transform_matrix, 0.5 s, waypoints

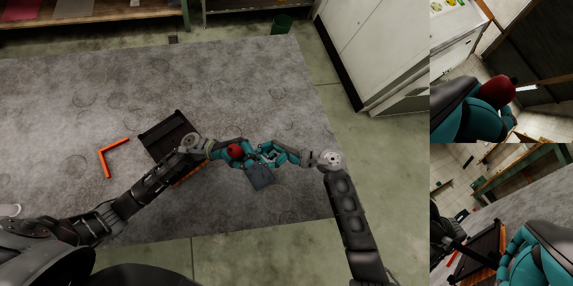R 425 -47 130, -69 63 -34, 69 72 -7, 0, tips 18 41 105, 19 54 107, 7 45 63, -10 43 55. L 338 -28 294, -56 -80 22, -77 39 -51, 0, tips 35 -61 104, 20 -35 71, 6 -35 70, -9 -32 64. Base. Camera 211 22 738, 33 14 -93, 40 -92 0
right matrix: -0.206 0.690 -0.694 0.425 0.283 0.721 0.633 -0.047 0.937 -0.066 -0.343 0.130; gripper: 0.000; thumb: 0.018 0.041 0.105; index: 0.019 0.054 0.107; middle: 0.007 0.045 0.063; ring: -0.010 0.043 0.055
left matrix: -0.325 -0.765 -0.555 0.338 0.452 0.390 -0.802 -0.028 0.831 -0.512 0.219 0.294; gripper: 0.000; thumb: 0.035 -0.061 0.104; index: 0.020 -0.035 0.071; middle: 0.006 -0.035 0.070; ring: -0.009 -0.032 0.064
base: 0.000 0.000 0.000

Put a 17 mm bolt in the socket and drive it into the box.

right matrix: -0.161 0.409 -0.898 0.423 0.337 0.878 0.339 -0.049 0.928 -0.248 -0.279 0.130; thumb: 0.019 0.046 0.102; index: 0.020 0.049 0.104; ring: -0.010 0.042 0.056
left matrix: -0.329 -0.763 -0.556 0.339 0.445 0.394 -0.804 -0.028 0.833 -0.512 0.210 0.294; thumb: 0.035 -0.065 0.102; index: 0.022 -0.046 0.056; middle: 0.005 -0.043 0.057; ring: -0.010 -0.042 0.055
